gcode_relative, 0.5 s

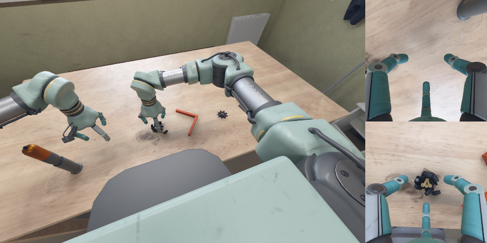R 484 -17 814, -1 0 -100, -43 -90 0, 83, tips 0 -50 147, 43 25 147, -43 25 147. L 471 222 869, -1 0 -100, -16 99 0, 83, tips 0 50 147, 43 -25 146, -43 -24 146. Base. Camera 95 -22 1347, 54 -19 -82, -33 -94 0

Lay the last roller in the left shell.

T1 G91 G1 X-0.5 Y-0.6 Z-11.3 A-0.1 B-0.2 C-7.4 S83.6
T2 G91 G1 X0.0 Y0.0 Z0.0 A0.0 B0.0 C0.0 S83.7
